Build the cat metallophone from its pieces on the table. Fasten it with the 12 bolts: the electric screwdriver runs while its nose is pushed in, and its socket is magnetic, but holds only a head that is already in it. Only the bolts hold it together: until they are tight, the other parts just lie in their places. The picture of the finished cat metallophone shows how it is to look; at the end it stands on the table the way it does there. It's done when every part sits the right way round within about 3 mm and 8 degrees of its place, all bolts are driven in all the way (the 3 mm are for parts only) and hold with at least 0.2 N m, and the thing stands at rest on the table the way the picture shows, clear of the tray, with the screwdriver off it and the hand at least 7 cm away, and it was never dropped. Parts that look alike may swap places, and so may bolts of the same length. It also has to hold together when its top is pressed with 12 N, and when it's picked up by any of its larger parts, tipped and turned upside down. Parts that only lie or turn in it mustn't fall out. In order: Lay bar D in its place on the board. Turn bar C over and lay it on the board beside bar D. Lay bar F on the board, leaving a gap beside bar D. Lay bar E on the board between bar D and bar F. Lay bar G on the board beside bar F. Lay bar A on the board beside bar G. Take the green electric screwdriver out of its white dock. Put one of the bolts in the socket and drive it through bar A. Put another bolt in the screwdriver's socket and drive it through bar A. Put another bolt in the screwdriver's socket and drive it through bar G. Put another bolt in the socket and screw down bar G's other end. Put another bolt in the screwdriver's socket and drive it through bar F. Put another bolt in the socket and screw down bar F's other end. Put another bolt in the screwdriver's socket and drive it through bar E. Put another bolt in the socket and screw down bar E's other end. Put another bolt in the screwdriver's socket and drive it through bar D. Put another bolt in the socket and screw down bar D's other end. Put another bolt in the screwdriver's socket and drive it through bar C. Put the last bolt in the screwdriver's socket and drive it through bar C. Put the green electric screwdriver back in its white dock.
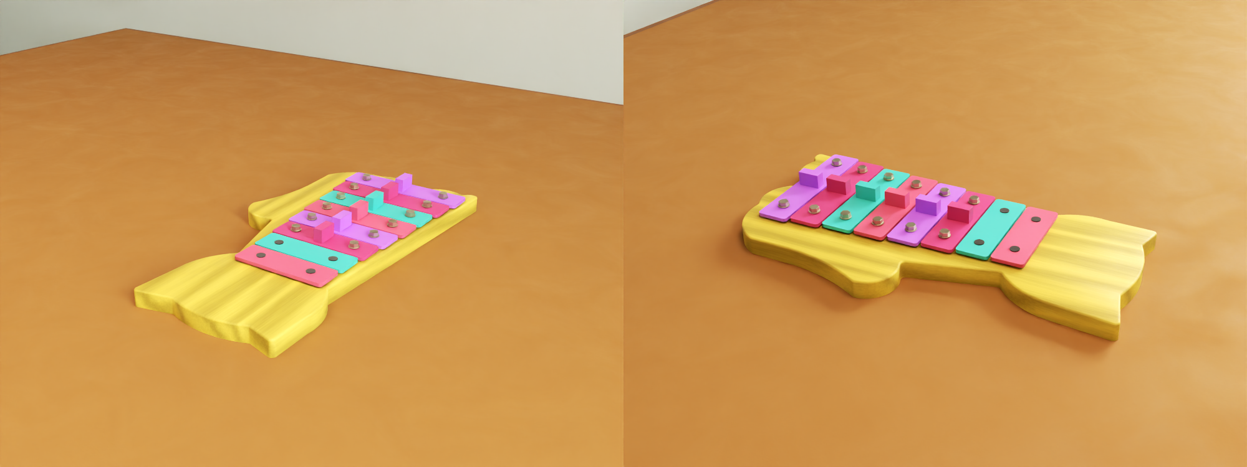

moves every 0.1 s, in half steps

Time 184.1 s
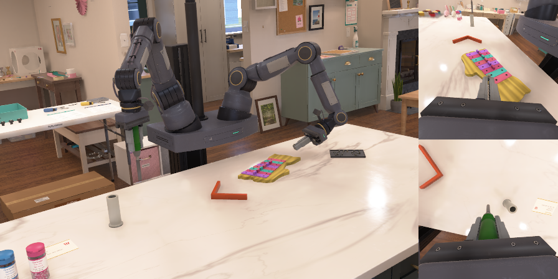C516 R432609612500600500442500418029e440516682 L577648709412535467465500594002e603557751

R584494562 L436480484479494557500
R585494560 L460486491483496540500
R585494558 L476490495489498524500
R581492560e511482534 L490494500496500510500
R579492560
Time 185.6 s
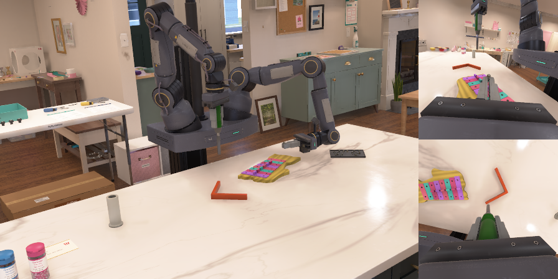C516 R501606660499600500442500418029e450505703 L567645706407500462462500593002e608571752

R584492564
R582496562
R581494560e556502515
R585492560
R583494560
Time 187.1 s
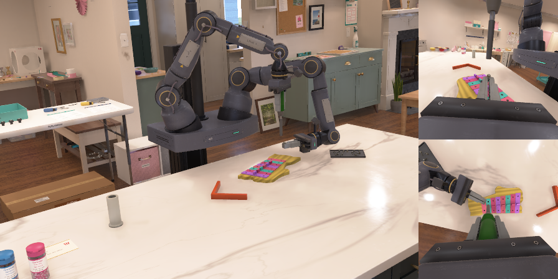C516 R564606705499600500442500418029e494515716 L567645707407500462462500593002e608571752

R508518506
R502514504
R498508502
hold
hold
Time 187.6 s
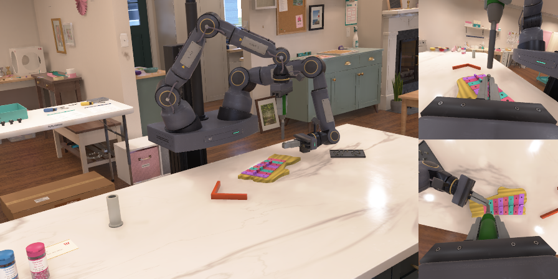C516 R566610707500600500442500418029e496517717 L567645707407500462462500593002e608571752

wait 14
R498500502
R498506502
R500512502
R500512502
R498508502
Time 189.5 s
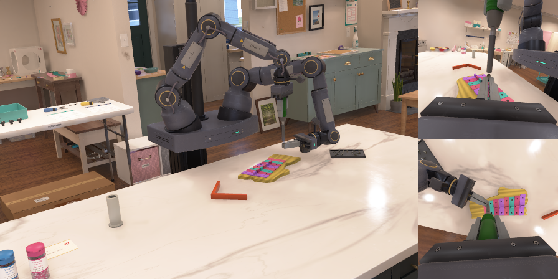C516 R567613707500600500442500418029e498518717 L567645707407500462462500593002e608571752

R496506502 L498498500
R496504500
R498502502
R500502502
R502502504
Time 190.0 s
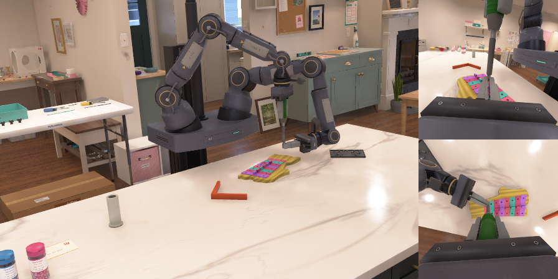C516 R567614707500600500442500418029e498518717 L567645707407500463463500593002e608571752

R502500504
R504500502
R502500502 L496496500500498498500
L498496500504498488500
R498502502 L498496500508500480500
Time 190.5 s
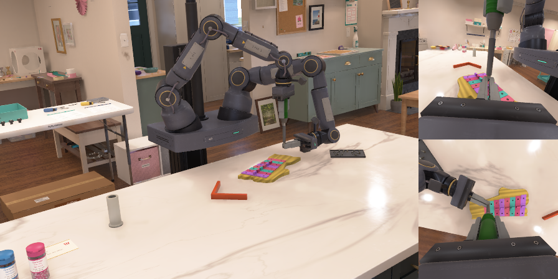C516 R568614707498600500442499418029e499519717 L567645707408502462462500592002e607569752

L498498502511502476500
R498506502 L498496502509500476500
R496508502 L498496500504500486500
R496508502
R496508502
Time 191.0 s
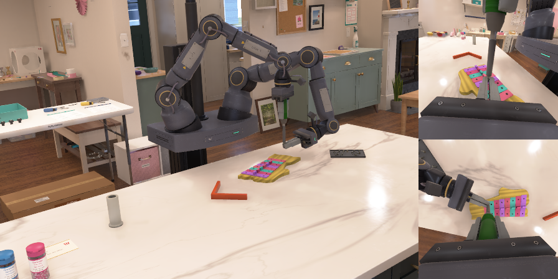C516 R568615707499600500442499418029e499519717 L568646707410521463462500593002e605560751

R496510502
hold
hold
R498500502
R498496502
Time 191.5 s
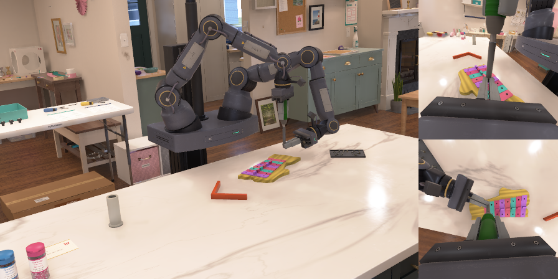C516 R568616707500600500442499418029e499519717 L568646707409521463462500593002e605560751

hold
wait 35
L498496500500500500515
L498496500500500500509
hold
hold
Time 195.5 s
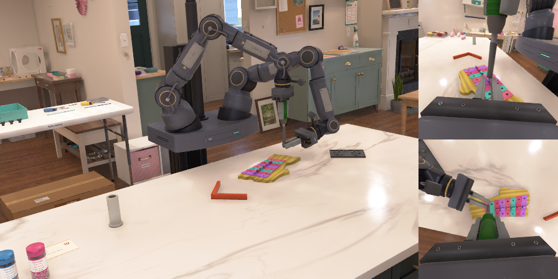C516 R568615707499600500442500418029e499519717 L568645707409521463462500593017e604559751

hold
hold
R494494502 L500500502
R492494500 L506500504
R484492498 L518500508502502494500
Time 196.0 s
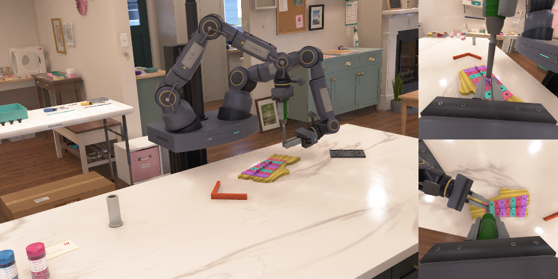C516 R567615707500600500442500418029e499519717 L568645707409520463462500593011e605560751

R476494497 L534502513504504486500
R464500497 L550502517509510474500
R452510501 L565504524513520458500
R442524505 L579506528513530442500
R436540506 L591508532512542434500
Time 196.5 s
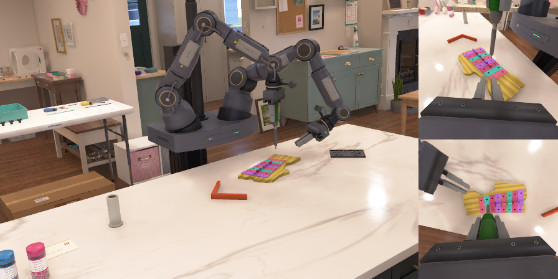C516 R557618707500600500442500418029e493515716 L584647713417551479477502597011e600550750

R444544509 L595508534506552432500e453456467
R460540507 L595508534500562434500
R476528505 L593508532493568440500
R490516502 L593510528487572448500
R496508500 L589510524483578456500
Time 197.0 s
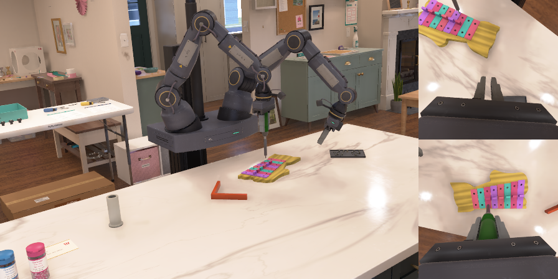C516 R548628708500600500442500418029e492514716 L610649721457590513535503594011e590540744

L585512522479582461500
L578514518477582469500
L574516516477586475500
L572518514476588483500
R498498500 L568520514478586489500
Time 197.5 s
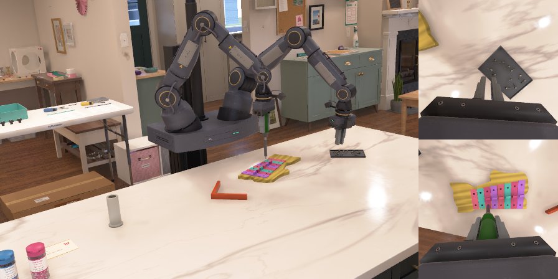C516 R548628708500600500442500418029e492515716 L632653725493599510592502540011e592538751

L562522514482584494500
L550524509488572496500
L536524507492556498500
L524524507494538500500
L514520504496522500500
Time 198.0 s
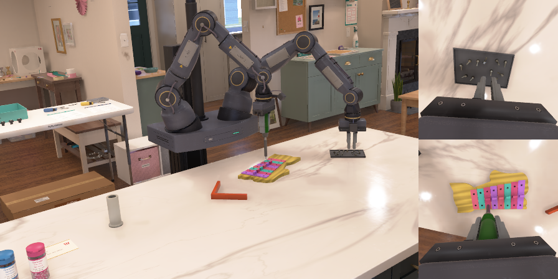C516 R548629708500600500442500418029e492515716 L646661728499600500598501480011e602545761

L504514502
L498508500
hold
hold
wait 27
R496500502
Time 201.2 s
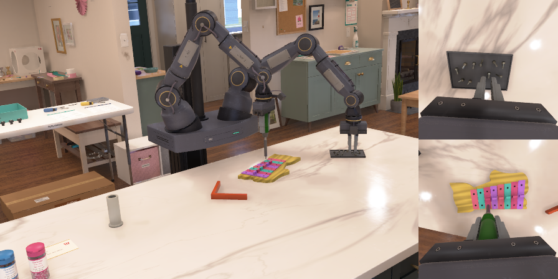C516 R548629708500600500442500418029e492515716 L646663728499600500597501476011e603547761

R494504504
R494506504
R494506504
R494508504
R494508504
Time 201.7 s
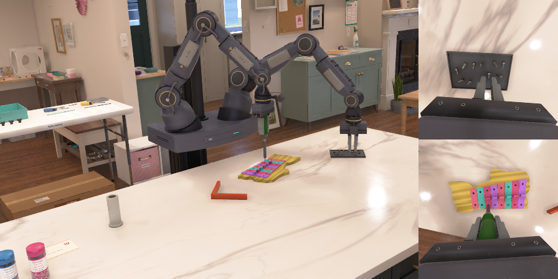C516 R547631709500600500442500418029e493515716 L646663728499600500597501476011e603547761

R494506502
R496504500
R498504500
R498504500
R498506500
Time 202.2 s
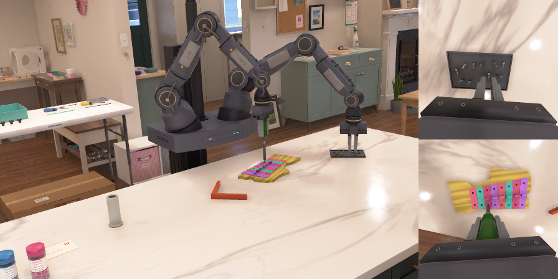C516 R547633709500600500442500418029e494516716 L646663728499600500597501476011e603547761

R498506500
R496506500
R496506500
R496504500
R498498500
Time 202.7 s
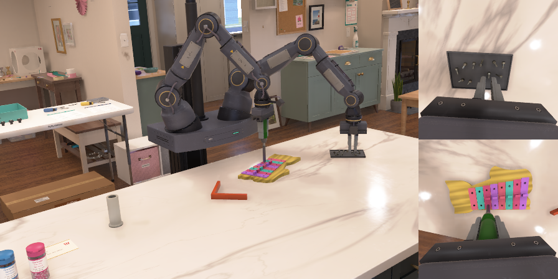C516 R547635709499600500442500418029e496517715 L646663728499600500597501476011e603547761

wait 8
R498502502
hold
R498504502
R496504502
R494502500
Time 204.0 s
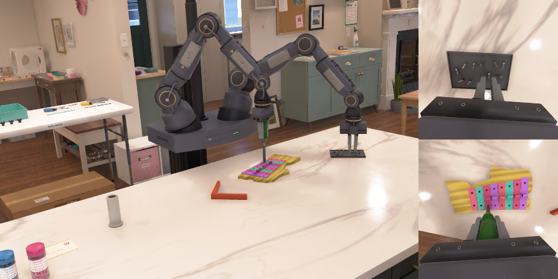C516 R547635709499600500442500418029e496517716 L646663728499600500597501476011e603547761

R494502498
hold
R496502498
R498502496
R500502498
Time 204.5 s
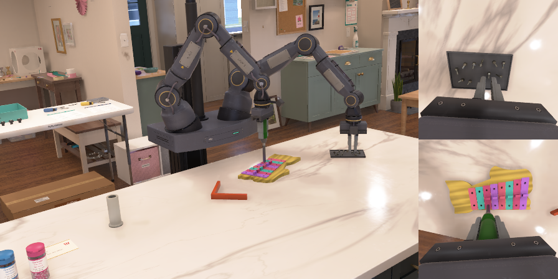C516 R547635709500600501442501418029e495517715 L646663728499600500597501476011e603547761

hold
R502502500
R502502502
hold
R498502502
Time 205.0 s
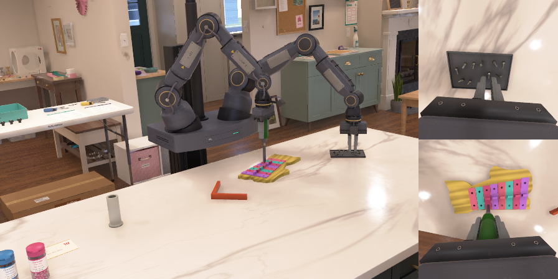C516 R547635709498600500442499418029e496517715 L646663728499600500597500476011e603547761

R496502500
hold
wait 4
R498500500
R498498500
R500496500
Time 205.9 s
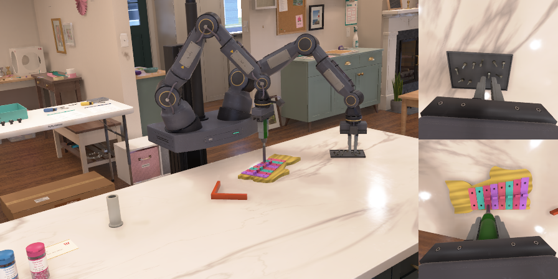C516 R547635709499600500442500418029e496517715 L646663728499600500597501476011e603547761

hold
hold
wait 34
R498500500 L498498502
R498504500 L500500506
R498508498 L500504508
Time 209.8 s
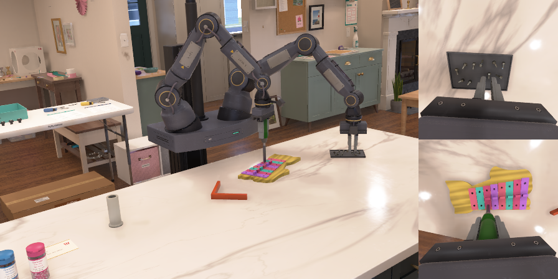C516 R547635709499600501442500418029e496517715 L647663729499600500597500476011e603547761

R496510498 L500506508
R496508498 L500508506
R496508500 L498508504
R498508500 L498506502
L498504502
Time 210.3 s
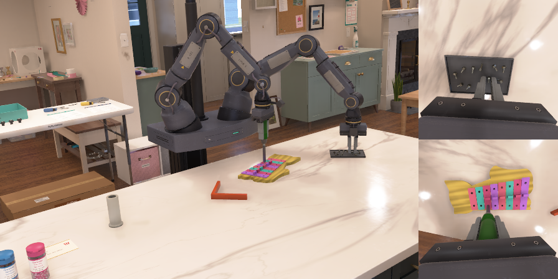C516 R547636709499600501442500418029e496517715 L647666730499600500597501476011e604549761

L498502500
hold
hold
hold
hold
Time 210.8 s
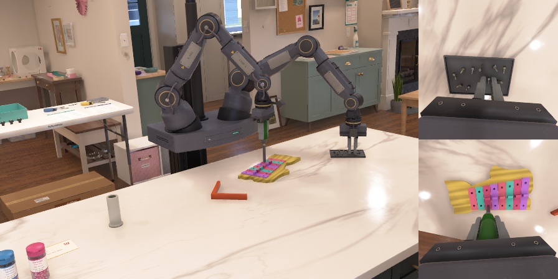C516 R547636709499600501442500418029e497518715 L647666730499600500597501476011e604549761

hold
hold
hold
L498498500500500500497
R498508498
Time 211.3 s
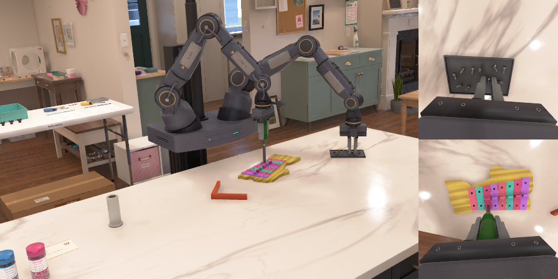C516 R547636709499600501442500418029e497518715 L647666730499600500597501476011e604549761

R498510500 L498498500500500500505
hold
R498508500
R498508498 L498496502
R498508498 L498494500
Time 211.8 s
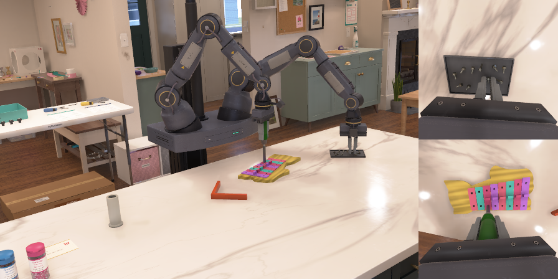C516 R547637709499600501442500418029e497518715 L647666730499600500597501476009e604549761

R498508498 L498496502
L496498506
L496500506
L496500502
hold
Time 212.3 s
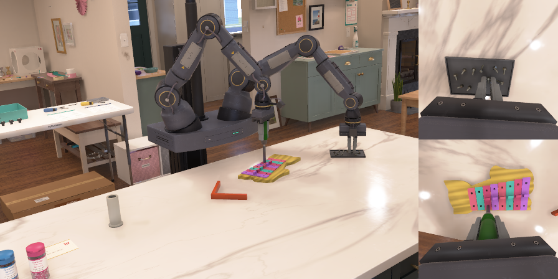C516 R547637709499600501442500418029e497518715 L646666731499600500597501476009e604549762

L498500500500500500514
hold
hold
L496498496
L496498492500500498490
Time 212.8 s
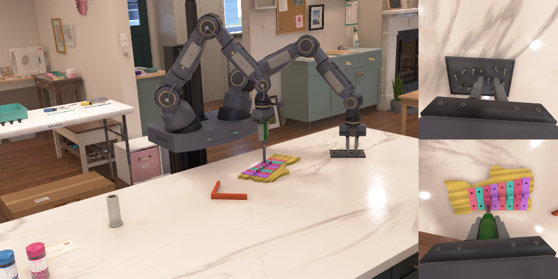C516 R547637709499600501442500418029e497518715 L646666730499600500597501476023e604549762

L496500490
R498506498 L496500492500500500500
L496502496
L496502498500500500489
R498502498 L498502500
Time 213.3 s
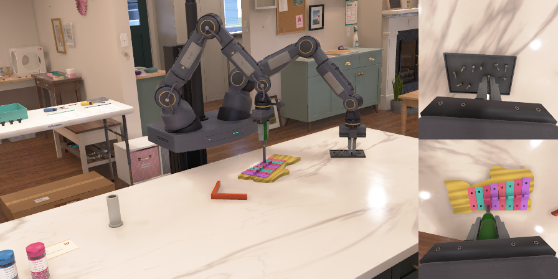C516 R547637709499600501442500418029e497518715 L646667729499600500597500476003e604550760

R498498498
R498498500
hold
hold
hold
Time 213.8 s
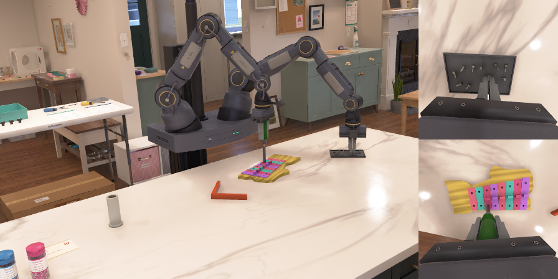C516 R547636709499600501442500418029e497518715 L646667729500600500597500476002e604550760

hold
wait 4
R496498500
R496494500
R496488500
R498486500
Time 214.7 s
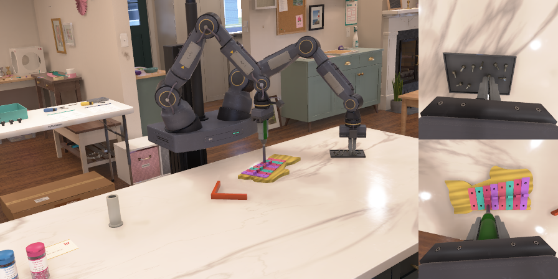C516 R547635709500600501442500418029e496517715 L646667729499600500597501476002e604550760

hold
hold
hold
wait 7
R498492500 L496494502
R498486502 L496488502
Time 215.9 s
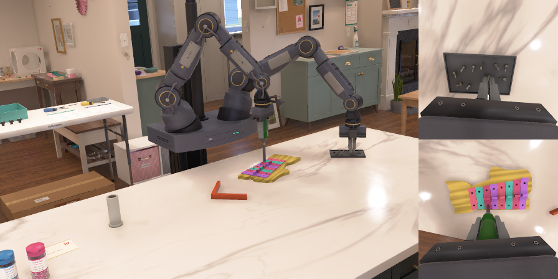C516 R547634709500600500442500418029e495516715 L646667729499600500597501476002e604549760

R500480502 L496476500500496500500
R506474498 L492468498500492500500
R510472496 L482464496502478500500
R510472498 L470466495506462500500
R514468498 L454472491510446500500
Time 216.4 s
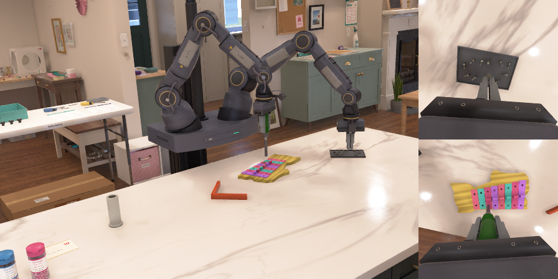C516 R549628709500600500442500418029e493515716 L642659728499600501600501493002e600543759

R518464498 L442484489514430502500
R522462499 L432492486520422506500
R524460499 L424494486524418511500
R524462497 L422492486526418515500
R526466497 L418490484525420521500
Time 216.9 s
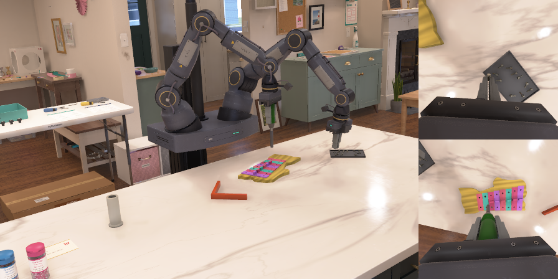C516 R556618708500600500442500418029e492514716 L624657724485598516579502562002e591540745

R528468499 L414490480525422531500
R528466499 L411490478525424539500
R526470499 L407488476521428545500
R520480498 L407486474515432550500
R516486498 L405482472509436556500
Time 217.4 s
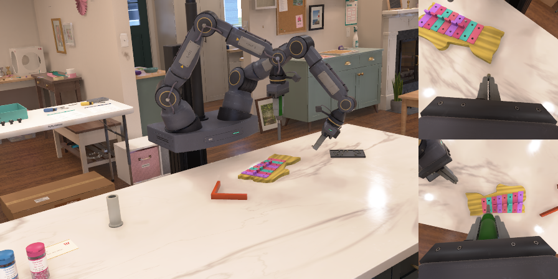C516 R563611707499600500442500418029e494516716 L600654718440580510519502598002e593547742

R514488498 L403478470502442562500
R508492498 L401476468496446570500
R504500498 L405476468490452574500
R502504498 L413476470486462570500
R502504498 L425476474482470562500e534570519
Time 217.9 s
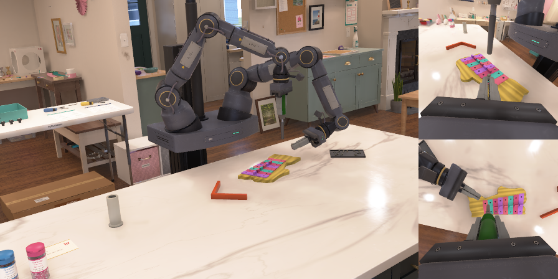C516 R566610707499600500442500418029e496517716 L575648709408528473472500596002e604561750

R500504498 L444480483485480548500
L462486487489488532500
R498502500 L478492491492494518500
R496502502
R496502502
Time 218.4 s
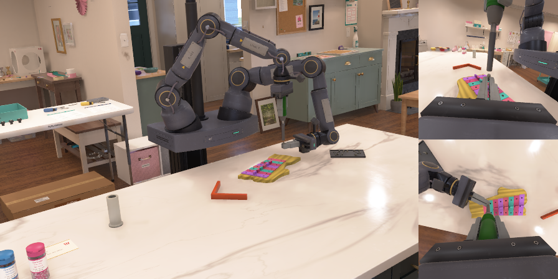C516 R567612706500600500442500418029e497517716 L566645706408500462462500592002e608571752

hold
R498498500
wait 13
R496498500
R496504500
R496508500
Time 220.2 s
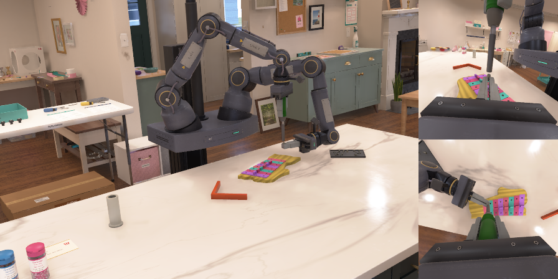C516 R567613706500600500442500418029e497518716 L566645706408500462462500592002e608571752

R496508500
R498504502
R500502502
R502502502
R502500502
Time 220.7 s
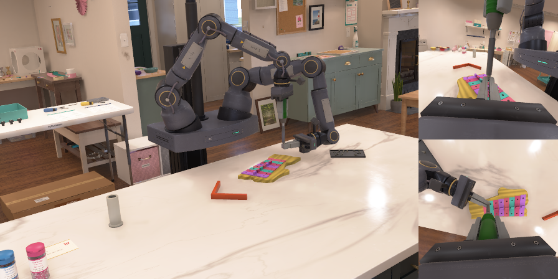C516 R567614706500600500442500418029e498518716 L566645706408501462462500592002e608571752

R502500502 L498496500500500502500
R502500502
R502500502 L496496500500500498500
L496496502504500488500
R500502502 L498496502509500478500
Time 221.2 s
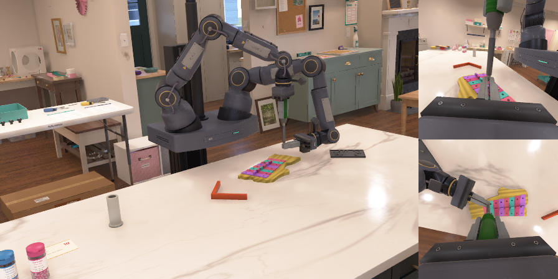C516 R568614706498600500442499418029e499519716 L567646706408504462462500592002e607569752

R498504502 L498496502511502476500
R498504500 L498496500509502478500
R498506500 L498496500504500486500
R496508500
R496510502
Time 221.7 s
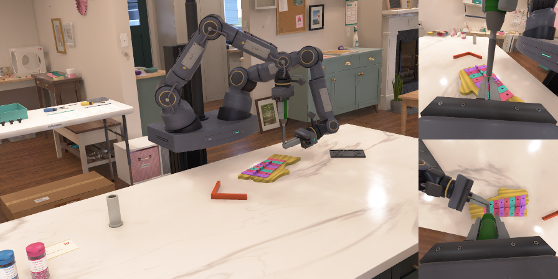C516 R567615706499600500442499418029e499519716 L567646706410522463462500592002e604559751

R496510500
hold
hold
R498500500
R498496500
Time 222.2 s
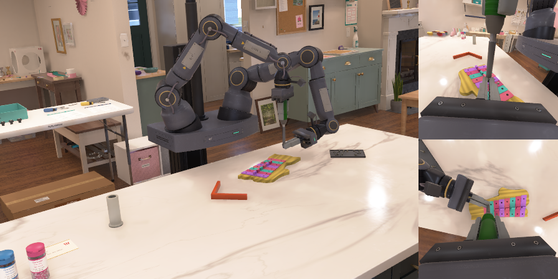C516 R567615706499600500442500418029e499519716 L567646706410521463462500592002e604559751

R496498500
hold
hold
hold
hold
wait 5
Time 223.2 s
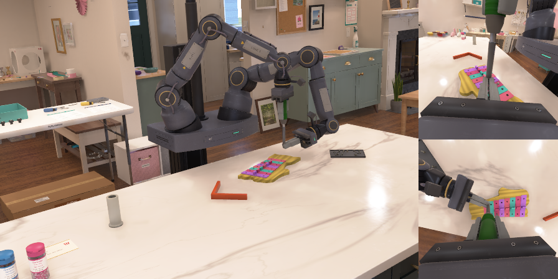C516 R567615706500600500442500418029e499519716 L567645706410521463462500592001e604559751

hold
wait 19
L498498500500500500514
L498498500500500500510
hold
hold
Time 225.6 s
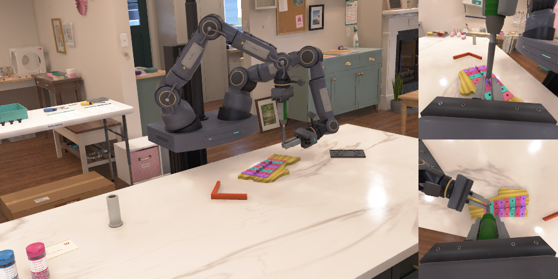C516 R567616706500600500442500418029e499519716 L567645706410521463462500592012e604559751

hold
hold
L498498502
R496494500 L504498504
R492494498 L516498508502500498500
R486494496 L530500513504500490500
